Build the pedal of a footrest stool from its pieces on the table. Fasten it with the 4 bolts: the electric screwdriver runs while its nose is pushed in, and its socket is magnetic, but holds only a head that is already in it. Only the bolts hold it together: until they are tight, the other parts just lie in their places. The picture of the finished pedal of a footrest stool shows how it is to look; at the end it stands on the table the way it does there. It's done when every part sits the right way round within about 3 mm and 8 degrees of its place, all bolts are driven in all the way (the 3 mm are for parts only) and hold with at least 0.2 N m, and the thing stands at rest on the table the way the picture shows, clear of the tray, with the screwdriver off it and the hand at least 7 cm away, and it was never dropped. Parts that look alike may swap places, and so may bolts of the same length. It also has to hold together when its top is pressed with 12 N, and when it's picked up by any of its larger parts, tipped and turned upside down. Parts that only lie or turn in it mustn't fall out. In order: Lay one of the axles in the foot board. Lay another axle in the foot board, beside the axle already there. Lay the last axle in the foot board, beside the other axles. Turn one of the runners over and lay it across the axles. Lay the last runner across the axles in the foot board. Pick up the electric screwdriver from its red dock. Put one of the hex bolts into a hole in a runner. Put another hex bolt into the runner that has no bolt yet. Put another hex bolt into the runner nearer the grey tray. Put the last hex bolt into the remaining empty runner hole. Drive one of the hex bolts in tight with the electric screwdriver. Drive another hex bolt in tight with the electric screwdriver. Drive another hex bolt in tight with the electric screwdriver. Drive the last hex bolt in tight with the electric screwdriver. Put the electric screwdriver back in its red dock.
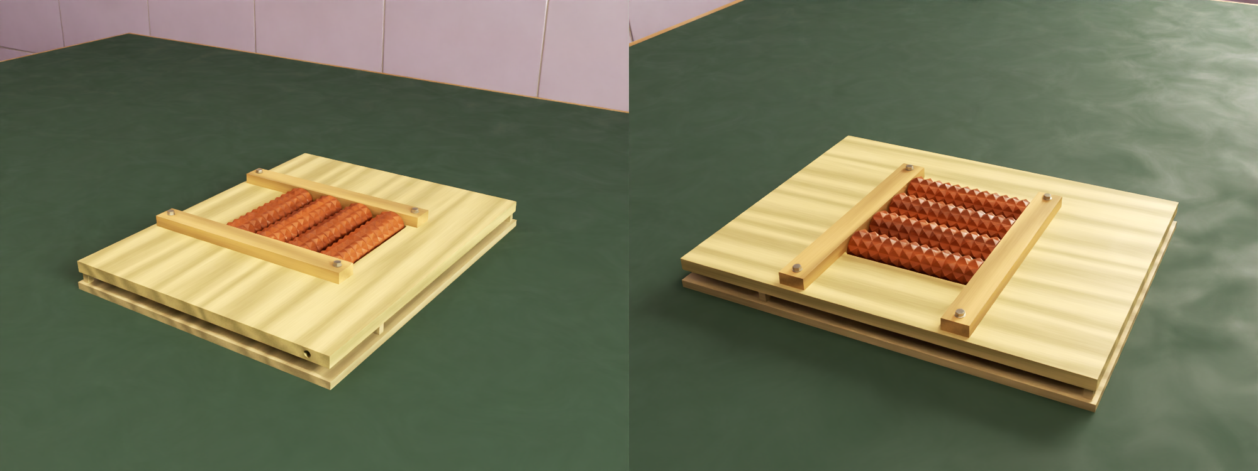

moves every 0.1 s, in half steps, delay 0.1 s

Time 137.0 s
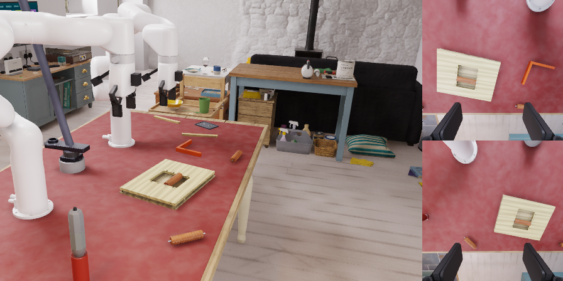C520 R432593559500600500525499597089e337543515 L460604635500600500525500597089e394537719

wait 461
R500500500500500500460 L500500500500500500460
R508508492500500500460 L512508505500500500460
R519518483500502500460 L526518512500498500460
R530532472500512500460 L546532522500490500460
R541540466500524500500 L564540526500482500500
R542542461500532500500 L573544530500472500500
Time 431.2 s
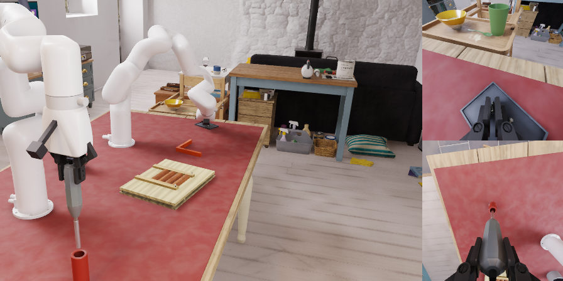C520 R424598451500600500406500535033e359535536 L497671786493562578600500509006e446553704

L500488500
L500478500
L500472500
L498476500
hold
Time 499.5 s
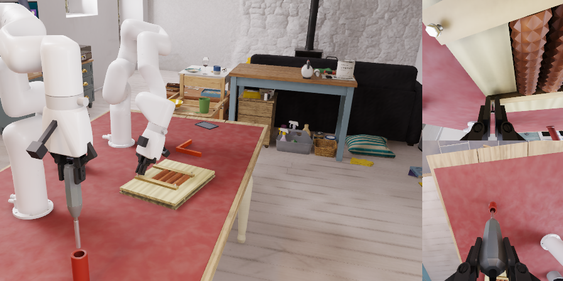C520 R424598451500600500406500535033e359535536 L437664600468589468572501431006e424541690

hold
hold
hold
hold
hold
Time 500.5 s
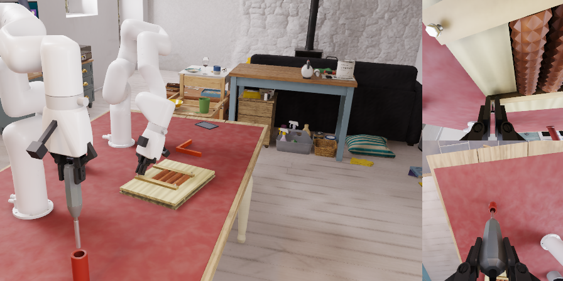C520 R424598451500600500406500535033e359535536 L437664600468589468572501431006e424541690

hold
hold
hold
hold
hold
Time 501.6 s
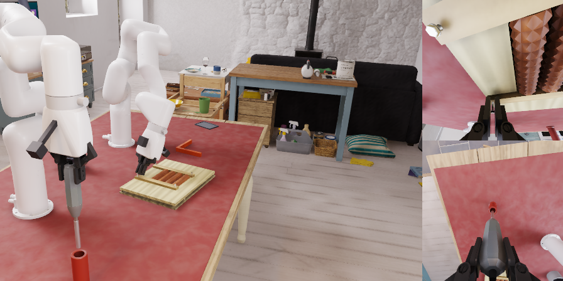C520 R424598451500600500406500535033e359535536 L437664600468589468572501431006e424541690

hold
hold
hold
hold
hold
hold
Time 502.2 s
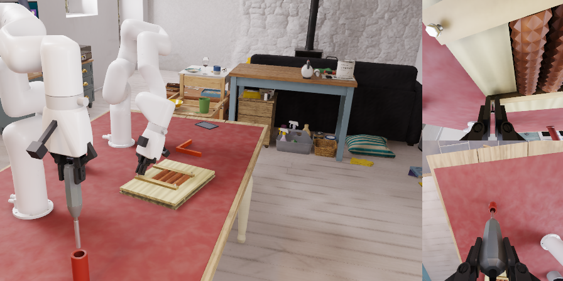C520 R424598451500600500406500535033e359535536 L437664600468589468572501431006e424541690

hold
hold
hold
hold
hold
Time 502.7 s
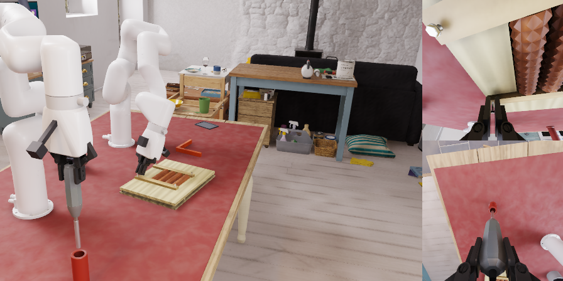C520 R424598451500600500406500535033e359535536 L437664600468589468572501431006e424541690

hold
hold
hold
hold
hold
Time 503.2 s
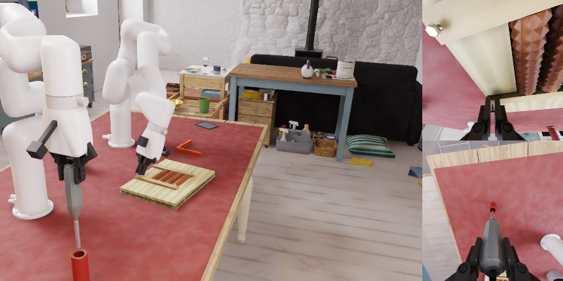C520 R424598451500600500406500535033e359535536 L437664600468589468572501431006e424541690

hold
hold
hold
hold
hold
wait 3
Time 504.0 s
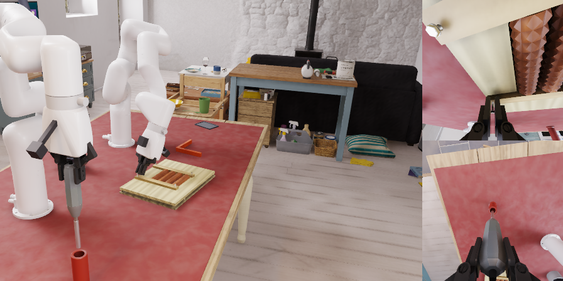C520 R424598451500600500406500535033e359535536 L437664600468589468572501431006e424541690

hold
hold
hold
hold
hold
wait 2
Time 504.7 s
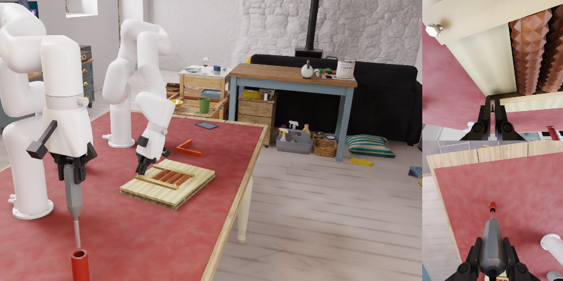C520 R424598451500600500406500535033e359535536 L437664600468589468572501431006e424541690

hold
hold
hold
hold
hold
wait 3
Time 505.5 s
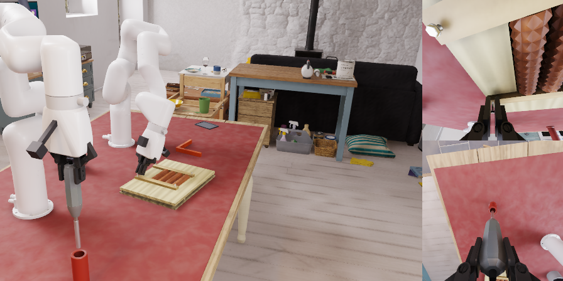C520 R424598451500600500406500535033e359535536 L437664600468589468572501431006e424541690

hold
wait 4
R500496502
R503494512 L500502500
R508490527 L500506500500500500514
R521492553498498500500 L500506500500500500507
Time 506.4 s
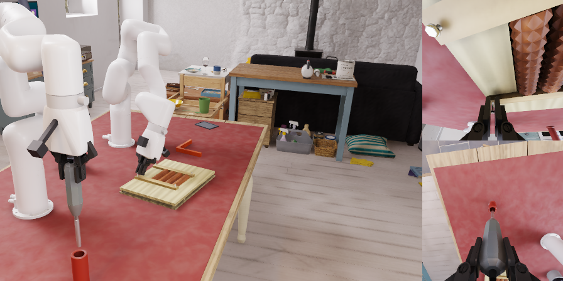C520 R425597454500600500407500536033e358535537 L437664600468589468572501431006e424541689

R528496576 L500502500
R537502596500494500500
R538504602500490500500
R539508606500488500500
R540510608500488500500
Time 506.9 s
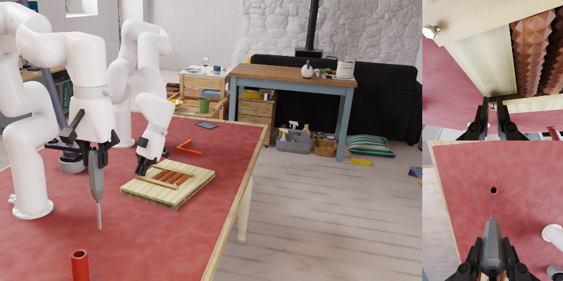C520 R434598477500600499405500530033e349535542 L437664600468589468572501431013e424541689

R539510606500488500500
R539510604502488500500
R539510606502488500500 L500486500
R539510606500486500500 L500470502
R539510604500486500500 L508456515
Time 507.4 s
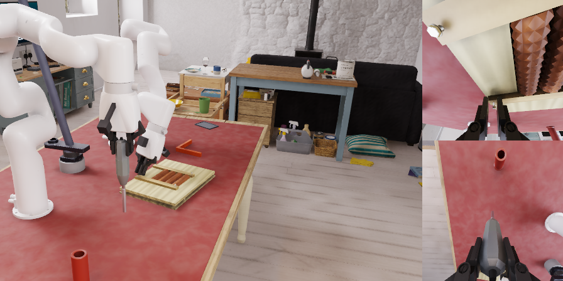C520 R444601505500600499402500519033e345536545 L437661600468589467572501431013e421540690

R539512606500488500500 L515454538502500500500
R539512606500488500500 L526458566502502500500
R539512606500488500500 L531466587504506499500
R539510604500488500500 L538474600503506497500
R539512604502488500500 L541478603503508495500
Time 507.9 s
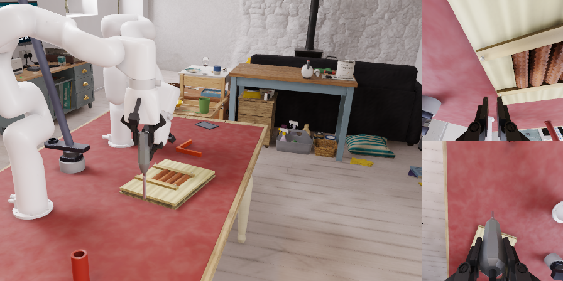C520 R454605532500600499400500508033e349535546 L444652617470590470571500429013e397536692

R541510603500488498500 L542484607503508495500
R541512605500488500500 L542486609505508497500
R539512606500486500500 L540490608505508497500
R539514602502488500500 L542490607505508495500
R539516604502490500500 L541492612505508497500
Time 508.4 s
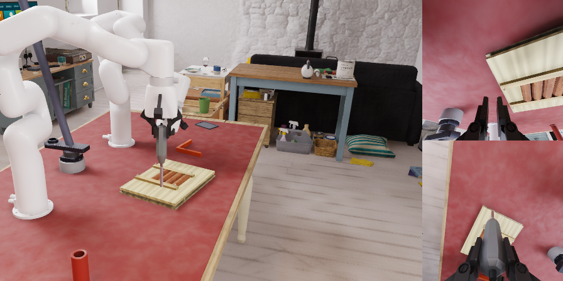C520 R465609560500600500400500497033e360535546 L455648645472593474566499425013e386537692

R538520598500492500500 L542490607505508497500
R532520583 L542492607505508497500
R524520566 L542490607507510494500
R515516538 L541492605507510494500
R508514519 L542490609505508495500
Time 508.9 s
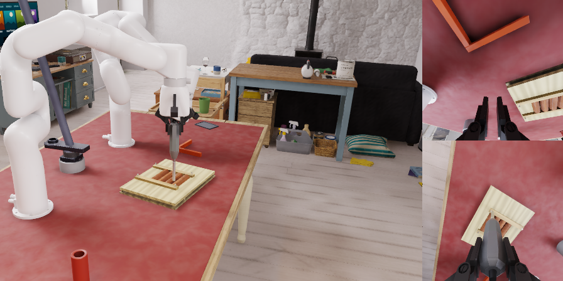C520 R472614579500600499400500493033e372537547 L465646672475595480560499420013e387536693

L539492606505508497500
L541492605505508497500
R500498498 L543492605505508497500
L541492605505508495500
L540490599505506495500
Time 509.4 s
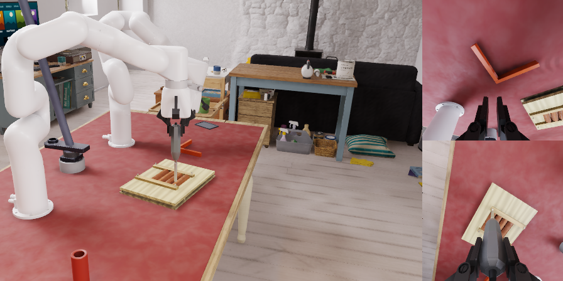C520 R472615580500600500400500493033e372537547 L476643699477596484554499416013e395535697

R500498500 L537492594
L530494573502502500500
R500498500500498500500 L518496551
L510496524
L504498509502500500500
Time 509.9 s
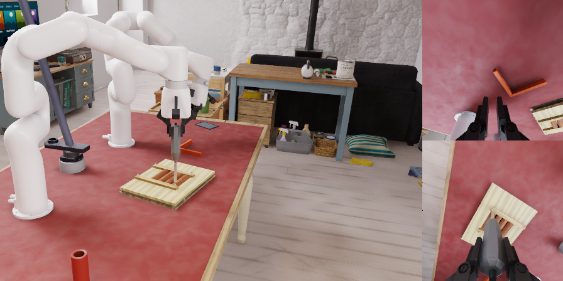C520 R472615580500600500400500492033e372537547 L482642716478596486553500415013e402535702

hold
hold
Le495500515
hold
hold
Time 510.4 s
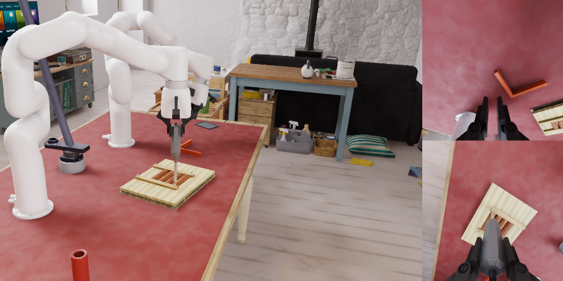C520 R472615580500600500400500492033e372537547 L482642716478597487553500415013e402535704

L500502500
hold
hold
hold
hold
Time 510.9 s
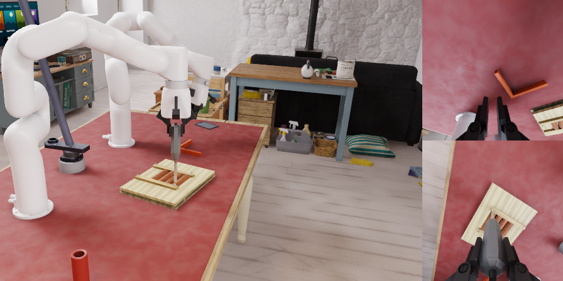C520 R472615580500600500400500492033e372537547 L482642716478597487553500415013e402535704

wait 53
R500500498
R499502496
R499504494
R501504494
R501506496
R500506498
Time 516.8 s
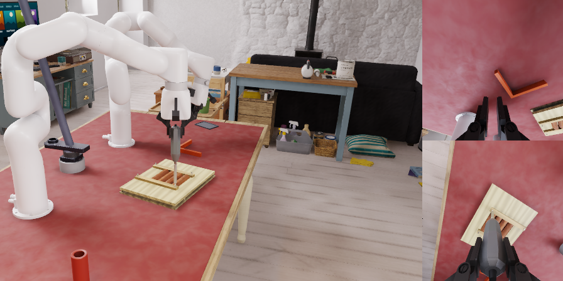C520 R472617578500600500400500493033e372537547 L482642716478597487553500415013e402535704

R500504500
R500502500
R500502500
R500504500
hold
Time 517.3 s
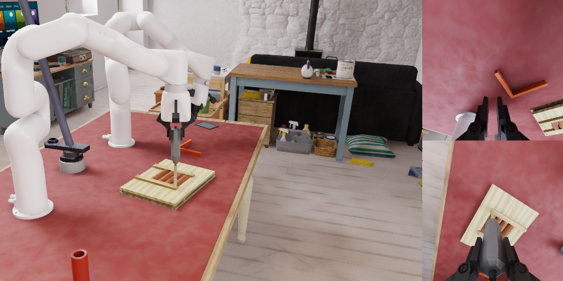C520 R472618578500600500400500493033e372537547 L482642716478597487553500415013e402535704

R498504500
hold
hold
hold
hold
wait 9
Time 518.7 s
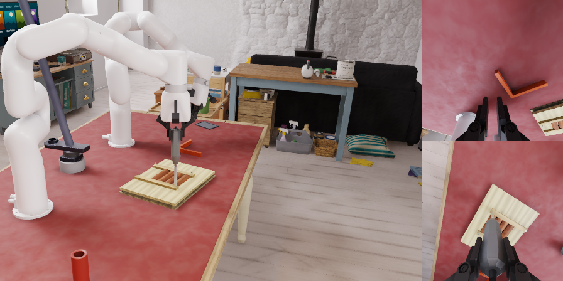C520 R472618578501600499400501493033e372537547 L482642716478597487553500415013e402535704

hold
hold
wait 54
R500506500
R500508500
hold
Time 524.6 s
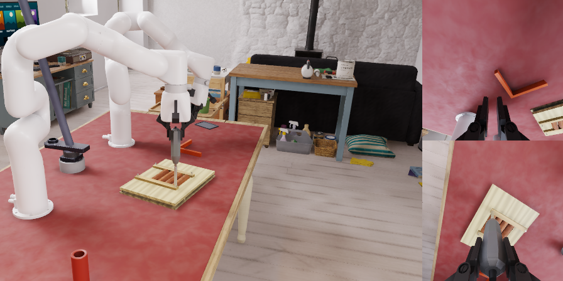C520 R472619578500600499400500492033e372537547 L482642716478597487553500415013e402535704

R498508500
hold
R498510500
hold
hold
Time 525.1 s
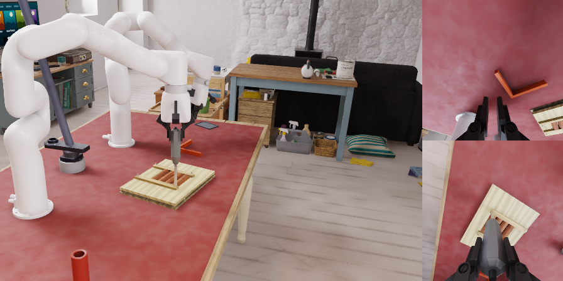C520 R472619578500600499400500493033e372537547 L482642716478597487553500415013e402535704

R500510500
hold
hold
hold
R498510500
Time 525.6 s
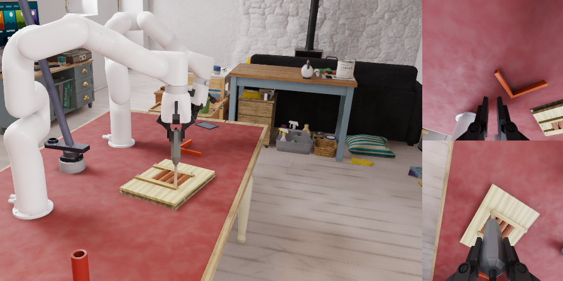C520 R472619578500600499400500492033e373537547 L482642716478597487553500415013e402535704

hold
hold
hold
R498510499
hold
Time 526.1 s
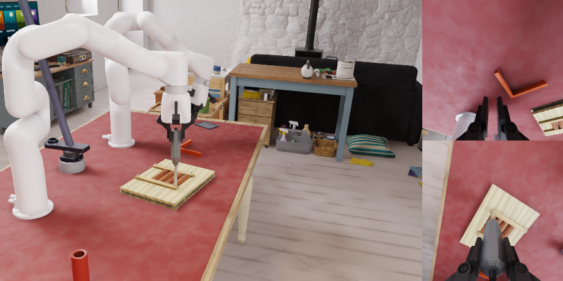C520 R472620578500600499400500492033e373537547 L482642716478597487553500415013e402535704

hold
R498510500
hold
hold
hold
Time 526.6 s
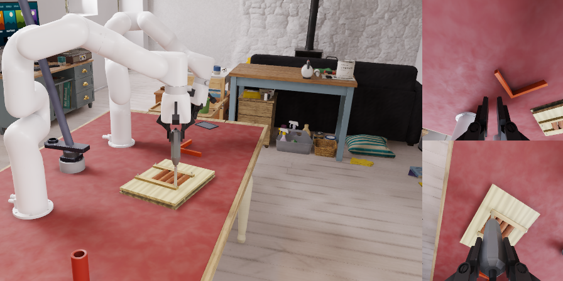C520 R472620578500600499400500493033e372537547 L482642716478597487553500415013e402535704

R498512500
hold
hold
hold
hold
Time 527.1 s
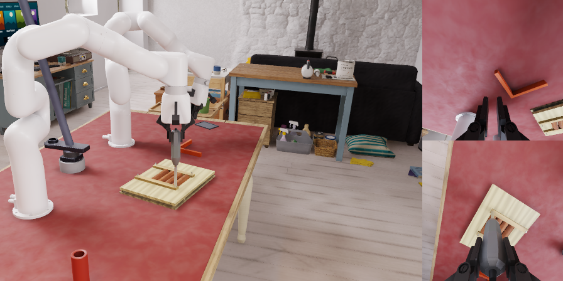C520 R472620578500600499400500492033e372537547 L482642716478597487553500415013e402535704

hold
hold
hold
hold
hold
